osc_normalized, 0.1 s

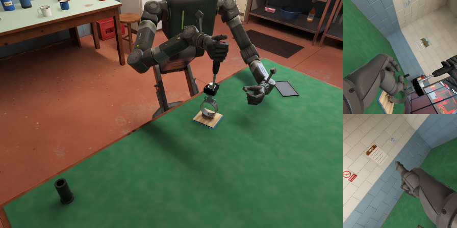R 621 -45 397, 58 82 1, 81 -58 5, 0, tips 67 95 80, 22 37 65, 5 34 60, -12 33 61, -29 46 73. L 608 57 150, -10 -97 23, -99 10 1, 4, tips 18 -34 106, 18 -61 108, 6 -44 74, -10 -40 66, -21 -39 60. Base. Camera 1429 -578 835, -73 24 -64, 31 95 0

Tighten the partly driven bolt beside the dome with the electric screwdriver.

[0.000, 0.002, 0.009, 0.000, 0.000, 0.000, 1.00, 0.000, 0.000, 0.000, 0.000, 0.000, 0.000, 0.000, 0.000, 0.000, 0.000, 0.000, 0.000, 0.000, 0.000, 0.000, 0.000, 0.000, 0.000, 0.000, 0.000, 0.000, 0.93, 0.000, 0.000, 0.000, 0.000, 0.000, 0.000, 0.000, 0.000, 0.000, 0.000, 0.000, 0.000, 0.000, 0.000, 0.000, 0.000, 0.000, 0.000]
